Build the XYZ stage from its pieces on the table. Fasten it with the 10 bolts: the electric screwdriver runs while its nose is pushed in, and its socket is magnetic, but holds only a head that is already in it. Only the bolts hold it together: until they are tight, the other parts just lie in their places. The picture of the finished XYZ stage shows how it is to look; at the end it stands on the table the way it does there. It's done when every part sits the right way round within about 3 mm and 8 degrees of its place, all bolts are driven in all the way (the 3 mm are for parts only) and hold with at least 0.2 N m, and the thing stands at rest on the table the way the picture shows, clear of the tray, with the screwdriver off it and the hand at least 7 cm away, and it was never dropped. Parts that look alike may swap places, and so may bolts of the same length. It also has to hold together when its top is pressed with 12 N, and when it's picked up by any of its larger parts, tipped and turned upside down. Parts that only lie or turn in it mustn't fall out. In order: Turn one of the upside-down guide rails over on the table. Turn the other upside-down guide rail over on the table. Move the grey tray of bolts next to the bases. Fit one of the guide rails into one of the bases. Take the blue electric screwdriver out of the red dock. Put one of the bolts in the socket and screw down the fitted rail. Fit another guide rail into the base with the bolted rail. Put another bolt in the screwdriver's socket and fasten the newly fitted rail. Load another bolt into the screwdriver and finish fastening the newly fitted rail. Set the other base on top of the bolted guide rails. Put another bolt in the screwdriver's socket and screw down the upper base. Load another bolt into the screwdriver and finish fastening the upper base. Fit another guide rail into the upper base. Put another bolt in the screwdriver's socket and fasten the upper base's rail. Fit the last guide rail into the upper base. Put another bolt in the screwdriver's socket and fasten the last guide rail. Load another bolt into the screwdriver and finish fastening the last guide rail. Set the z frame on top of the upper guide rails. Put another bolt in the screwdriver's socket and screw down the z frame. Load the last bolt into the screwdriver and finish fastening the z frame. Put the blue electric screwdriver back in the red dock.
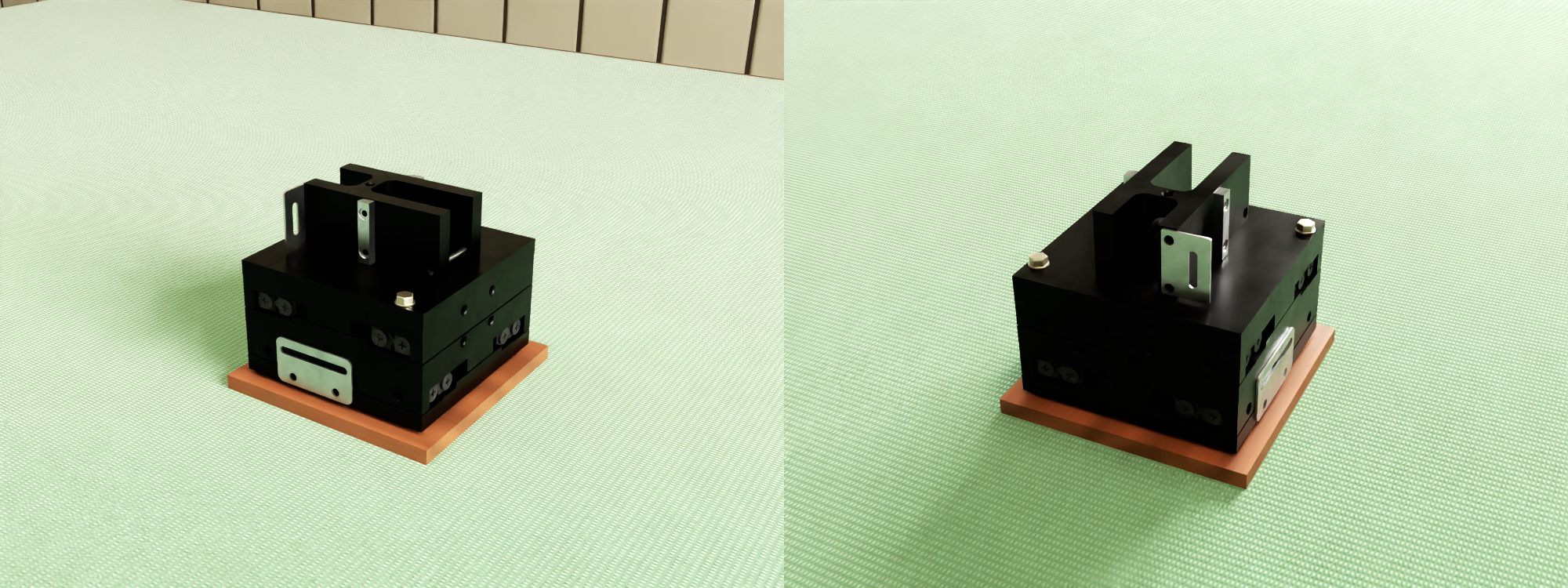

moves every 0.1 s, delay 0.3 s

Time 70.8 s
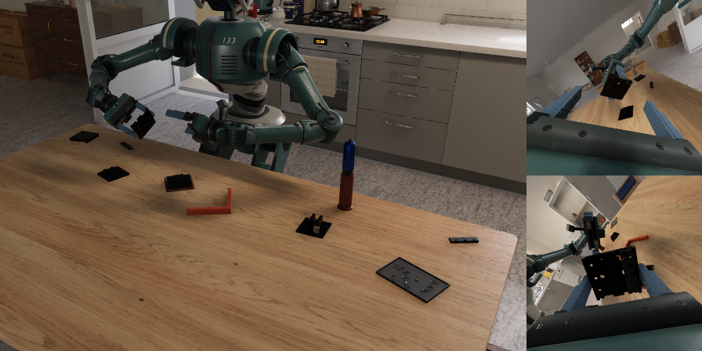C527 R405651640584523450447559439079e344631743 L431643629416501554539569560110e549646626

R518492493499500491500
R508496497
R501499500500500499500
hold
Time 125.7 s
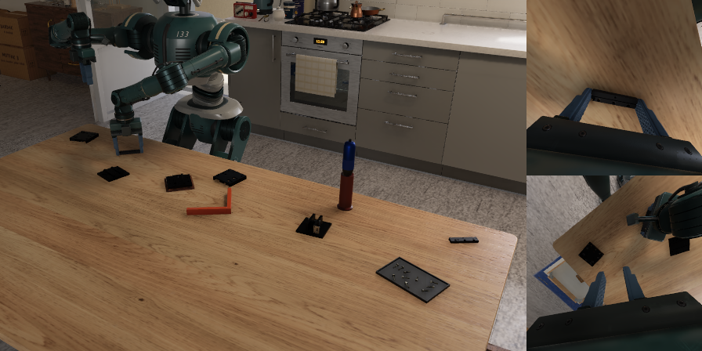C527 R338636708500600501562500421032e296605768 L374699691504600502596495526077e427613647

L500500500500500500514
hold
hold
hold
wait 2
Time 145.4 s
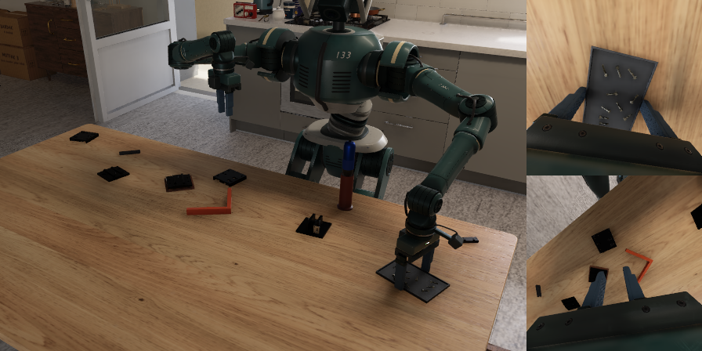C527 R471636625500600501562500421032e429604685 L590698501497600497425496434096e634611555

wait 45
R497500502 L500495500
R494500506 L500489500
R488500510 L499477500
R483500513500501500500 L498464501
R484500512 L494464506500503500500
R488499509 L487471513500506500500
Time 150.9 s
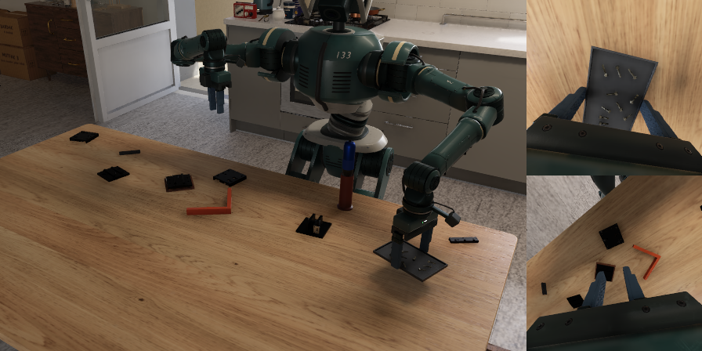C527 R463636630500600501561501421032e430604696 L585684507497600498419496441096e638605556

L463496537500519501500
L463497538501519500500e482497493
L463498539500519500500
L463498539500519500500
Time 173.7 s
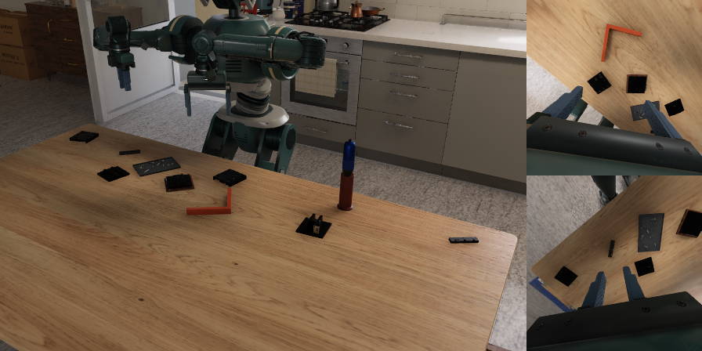C527 R379636689500600501560501420032e346604754 L458635619497600500400496495107e533584608

B498516500
B497518500
B497520500
B497521500
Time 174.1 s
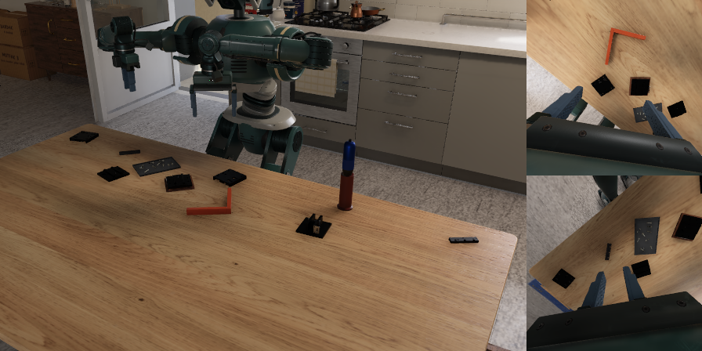C527 R383636687500600501560501420032e350604752 L462635617497600500400496495107e536584607

B497522500
B496524500
B496526500
B496528500
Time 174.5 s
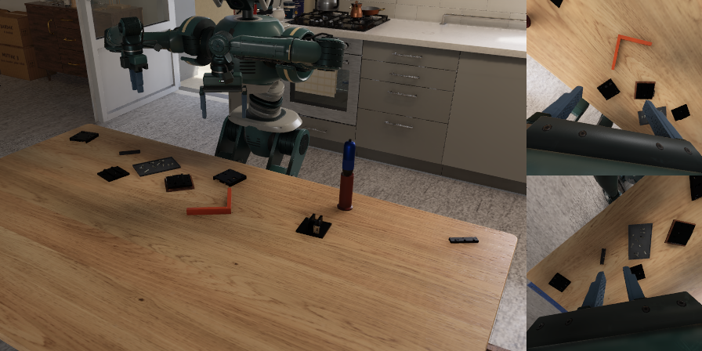C527 R392636683500600501560501420032e359604748 L471635613497600500400496495107e546584603

B496529500
B496530499
B495531499
B495532500
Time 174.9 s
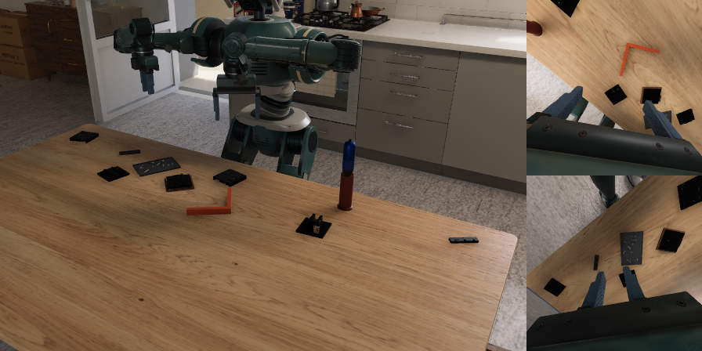C527 R402636678500600501560501420032e367604744 L481635608496600500400496495107e554584599

B495534500
B495535500
B494536500
B494537500
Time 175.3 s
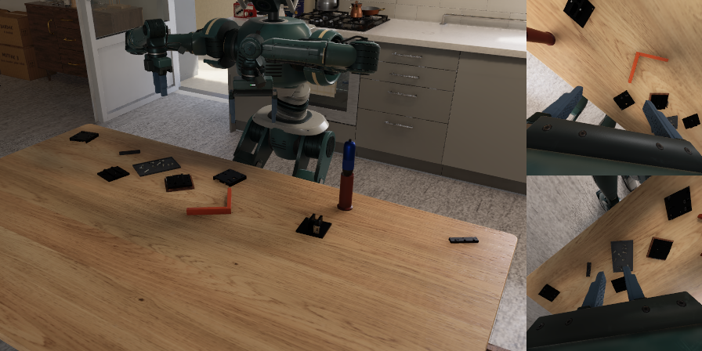C527 R414636673500600501560501420032e380604739 L493635603496600500400496495107e566584594

B494538500
B495538500
B494539500
B494540500
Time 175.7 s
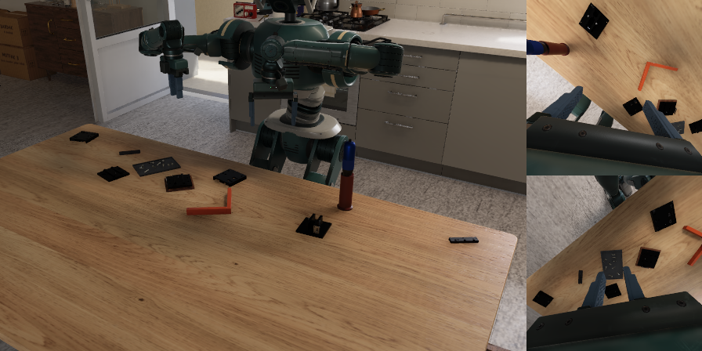C527 R430636666500600501560501420032e397604732 L509635596496600500400496496107e584584586

B494541500
B494541500
B494542499
B494542499
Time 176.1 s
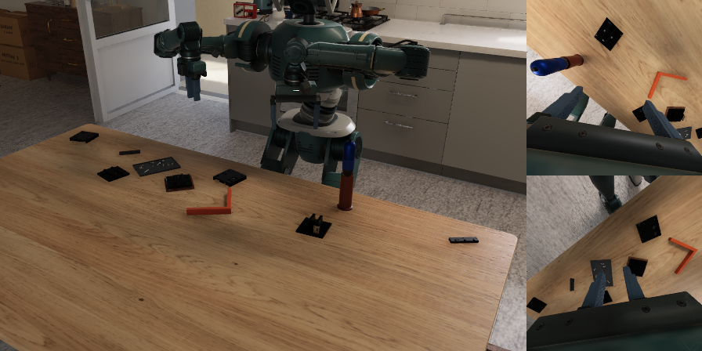C527 R444636660500600501560501420032e409604726 L523635590496600500400496495107e596584581

B494542500
B493542500
B493542500
B494541500
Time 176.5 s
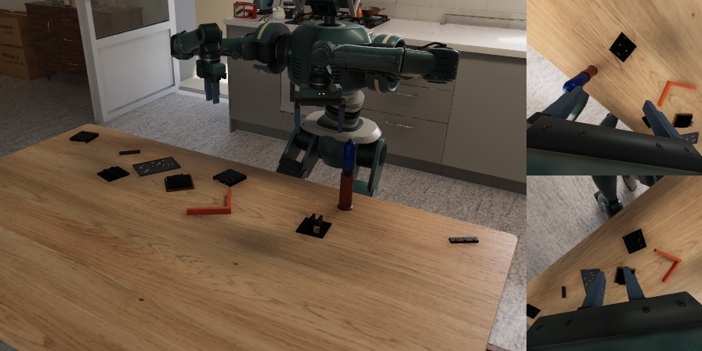C527 R462636652500600501560501420032e430604718 L541635582496600500400496496107e616584572

B494541500
B494542500
B494542500
B494541500
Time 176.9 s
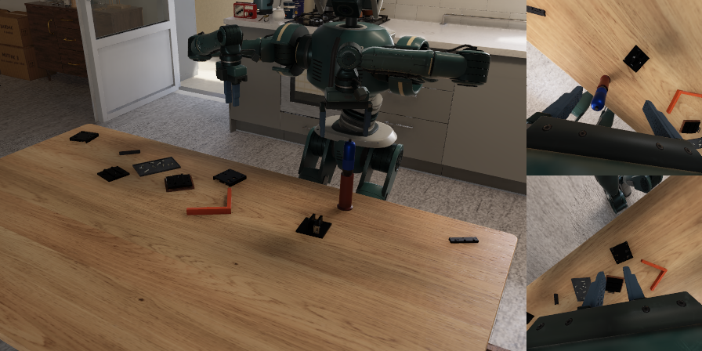C527 R479636645500600501560501420032e446604710 L558635575496600500400496496107e632584565

B494540500
B494539500
B494538499
B494538499
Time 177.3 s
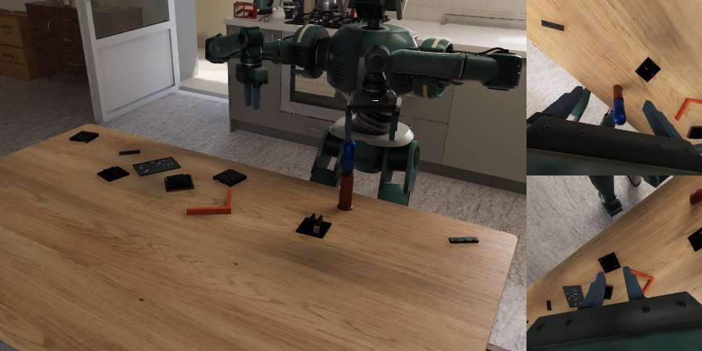C527 R495636638500600501560501420032e462604703 L574635568496600500400496496107e649584557

B494538500
B495537500
B495536500
B495534500
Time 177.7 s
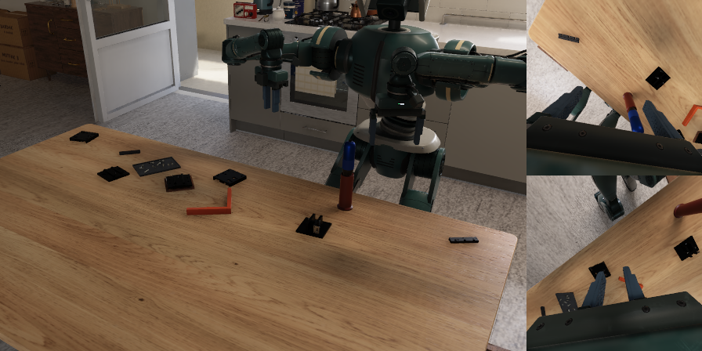C527 R510636632500600501560501420032e477604697 L589635561496600500400496496107e664584551

B495533500
B495532500
B495530500
B496529500
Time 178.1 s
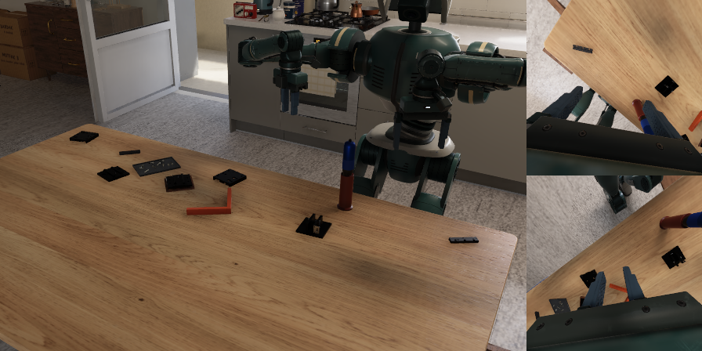C527 R522636626500600501560501420032e488604692 L601635556496600500400496496107e674584546

B496528500
B496527500
B496525500
B497523500
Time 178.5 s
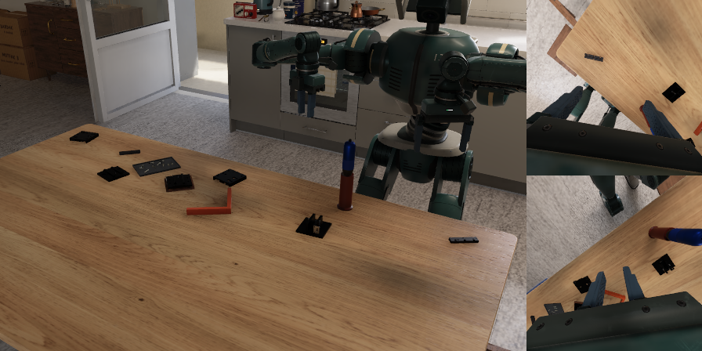C527 R535636620500600501560501420032e503604686 L614635550496600500400496496107e689584540

B497521500
B497520500
B497519500
B497517500
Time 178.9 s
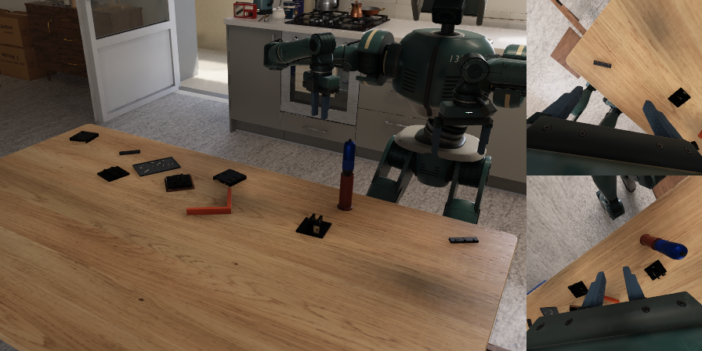C527 R545636616500600501560501420032e512604682 L623635546496600500400496496107e698584536

B498515499
B498513499
B498511500
B499509501
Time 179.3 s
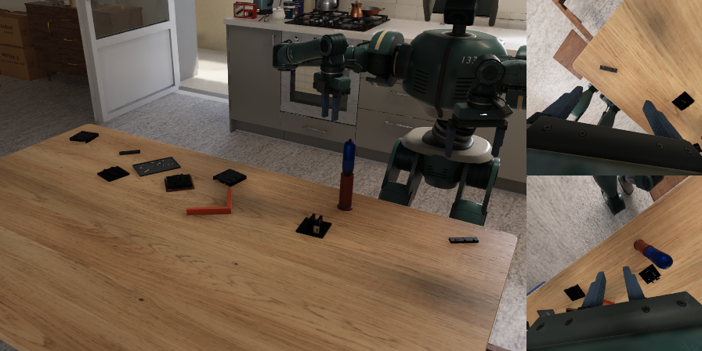C527 R551636614500600501560501420032e517604679 L630635543496600500400496496107e704584533

B499507500
B499505500
B499504500
hold
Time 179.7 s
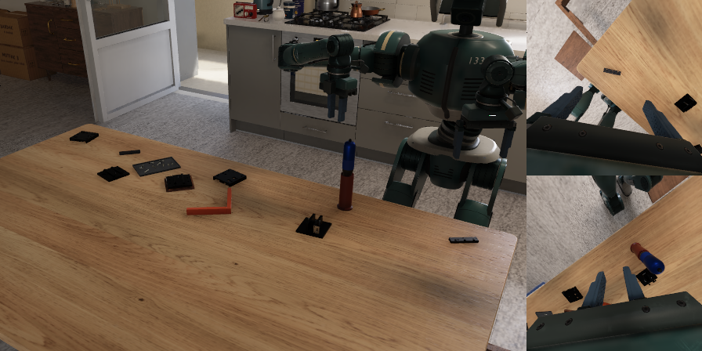C527 R555636612500600501560501420032e523604677 L634635541496600500400496496107e709584531

hold
hold
hold
hold
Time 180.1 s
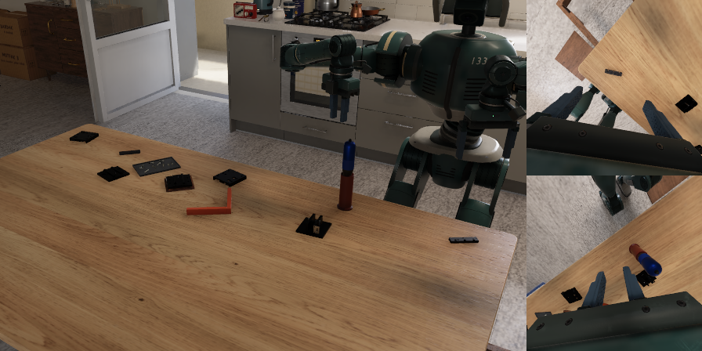C527 R556636611500600501560501420032e524604677 L635635541496600500400496496107e710584531

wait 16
L500503500
L500509500
L500520501
L500532501
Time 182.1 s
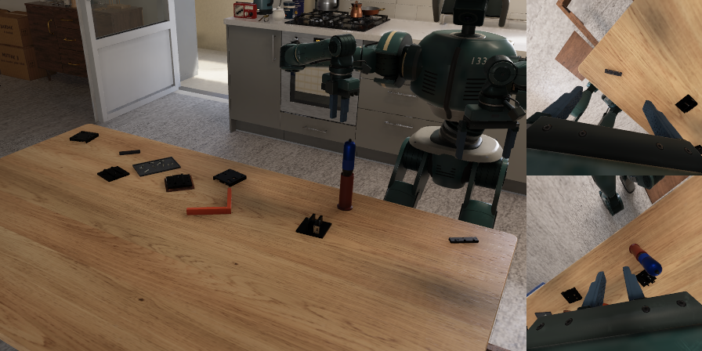C527 R556636611500600501560501420032e524604677 L635635541496600500400496496107e710584531

L500541501
L500547501
L501549501
L501548502
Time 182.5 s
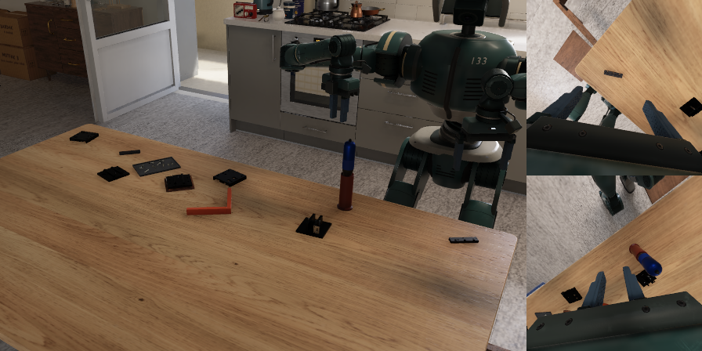C527 R556636611500600501560501420032e524604677 L635647541497600500400497496107e710590529

L501547503e496518498
L500547503
L500546502
L501545502
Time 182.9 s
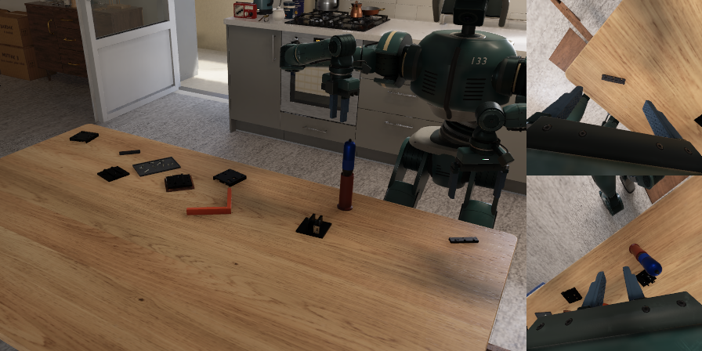C527 R556636611500600501560501420032e524604677 L635668542497600500400497496107e708599528

L501538502
L500526501
L499515501
L499507501
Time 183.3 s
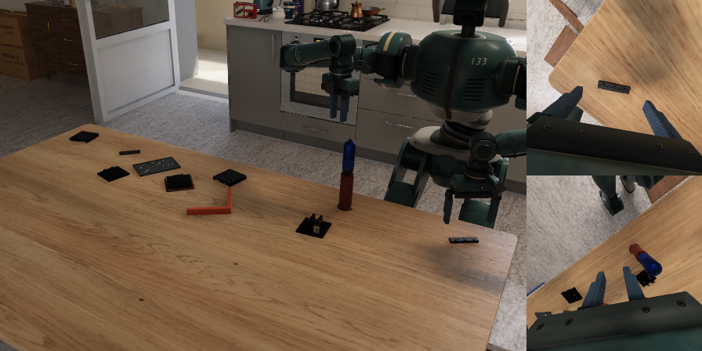C527 R556636611500600501560501420032e524605677 L635685543497600500400497496107e706606528

L500502500
hold
hold
hold
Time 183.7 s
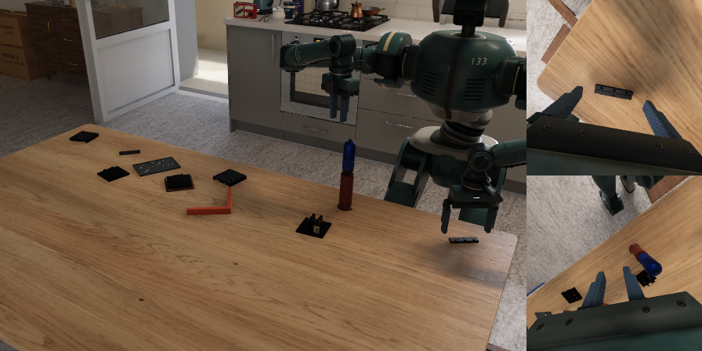C527 R556636611500600501560501420032e524605677 L635691543497600500400497496107e705610528

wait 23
L500500500500500500484
L500502500
L499504500
L499508500
L500512499500499500500
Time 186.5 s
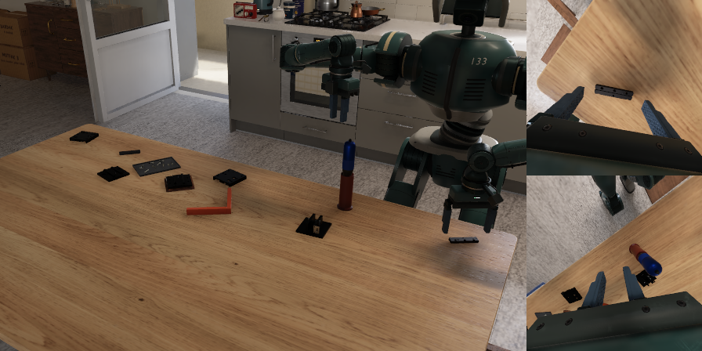C527 R556636611500600501560501420032e524605677 L635691543496600500400496496094e705610528

L500514499
L500513500e497503500
L500509501
L500505500
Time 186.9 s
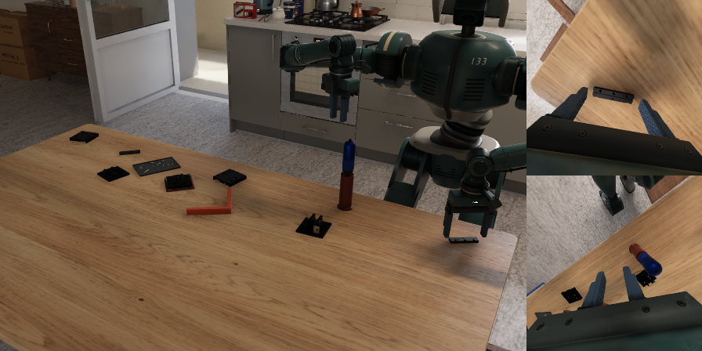C527 R556636611500600501560501420032e524605677 L635695543496600500400496495091e704613528

hold
hold
L500500500500500500460
L500500500500500500460
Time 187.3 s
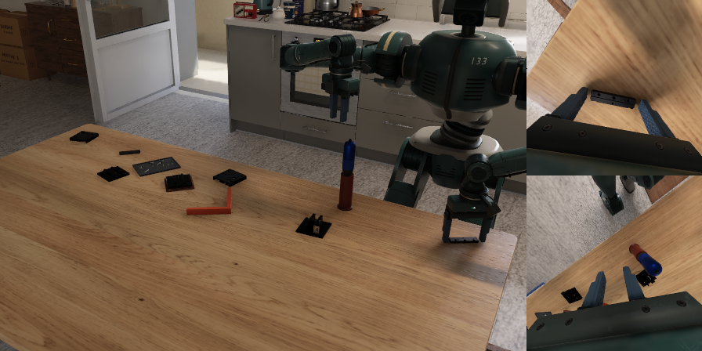C527 R556636611500600501560501420032e524604677 L635698543497600500400497495091e703613528

L500500500500500500460
L500500500500500501460
L500500500500500501490
L500500500500500500490
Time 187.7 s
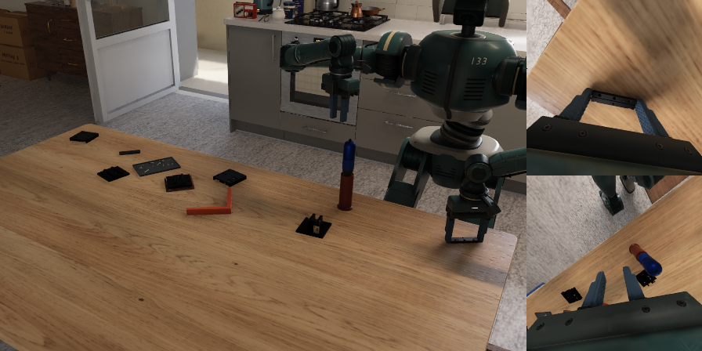C527 R556636611500600501560501420032e524605677 L635698543497600500400497495077e703613528

L500500500500500500490
hold
hold
hold
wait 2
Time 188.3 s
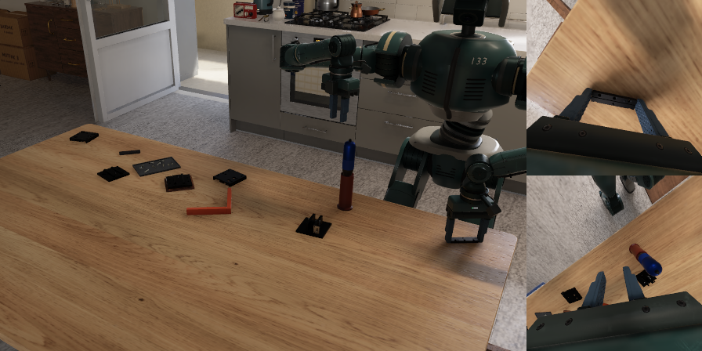C527 R556636611500600501560501420032e524605677 L635698543496600500400496495077e704613528

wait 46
L500497500
L499492500
L498483500500501500500
L496473501500503500500
L489467504500508500500
L478465508500514499500
L469465511500520499500
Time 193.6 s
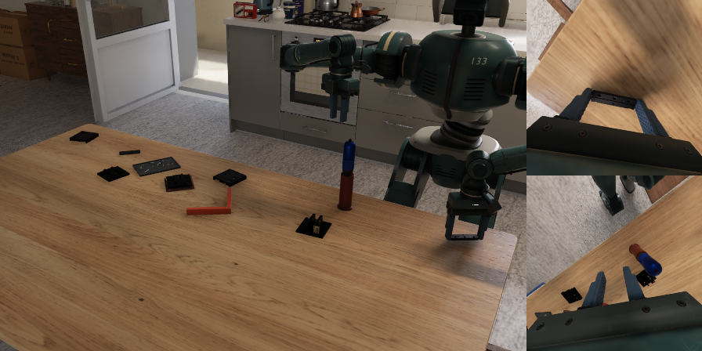C527 R556636611500600501560501420032e524604677 L635693543496600500400496496077e704610528

L465465512500523500500
L464465513500524500500e465481502
Re500500500 L463465514500525500500
L462466514500525500500
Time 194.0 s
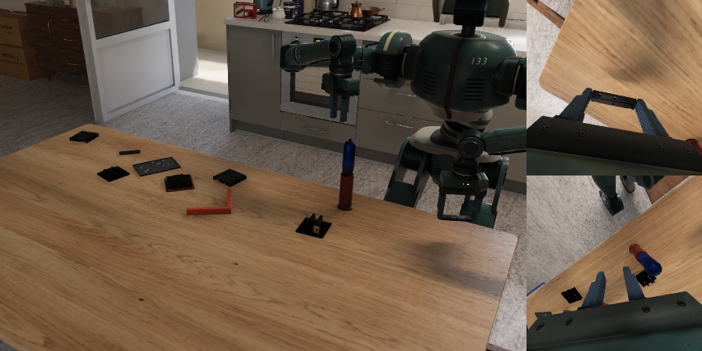C527 R556636611500600501560501420032e524604677 L626680546496600500401496515077e697605527

L463467515501525500500
L463464514500525500500
L464466514500525500500
L463466514500525500500
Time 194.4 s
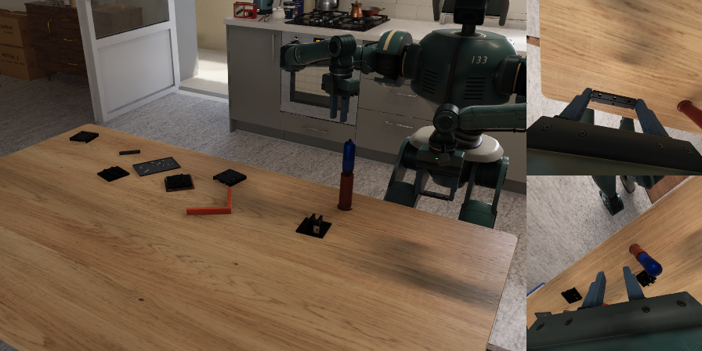C527 R556636611500600501560501420032e524605677 L611666552497600502413497549077e682599529

L463465513500525500500
L463465513500524501500
L464467512500524501500
L470473511500521500500
